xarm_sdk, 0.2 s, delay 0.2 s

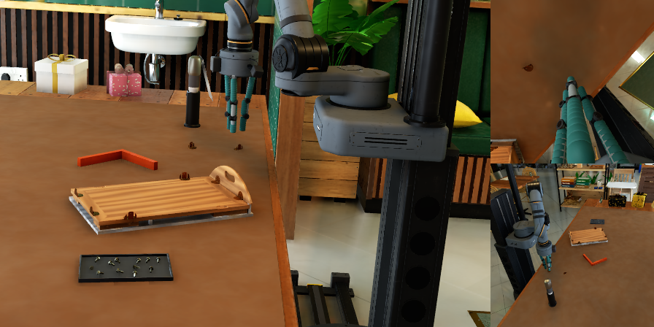R 348 -184 58, 0 0 -100, -25 -97 0, 24. Base. Camera 328 1785 528, -1 -96 -28, -100 -1 6
arm.set_servo_cartesian([347.5, -183.8, 58.5, 180.0, 0.2, -14.2])
arm.set_gripper_position(160)
base.move(0.0, 0.0, 0.0)

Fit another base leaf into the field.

arm.set_servo_cartesian([343.3, -177.3, 50.4, 180.0, 0.2, -14.2])
